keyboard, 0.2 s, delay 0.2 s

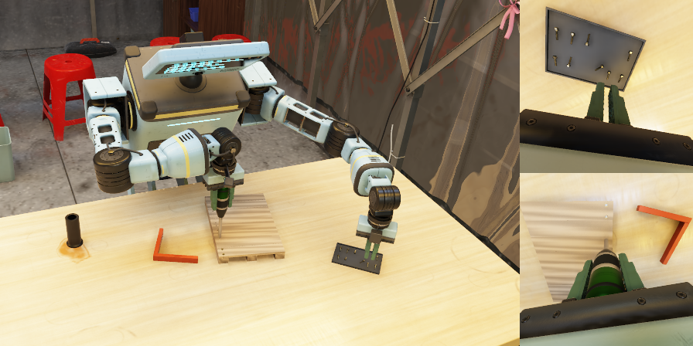R -28 992 1371, 0 100 0, -90 0 -43, 38. L 427 1095 1309, 0 100 0, 97 0 -24, 9. Base. Camera 1150, 5 54 84, 100 -9 0

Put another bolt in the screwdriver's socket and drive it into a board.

R> x37
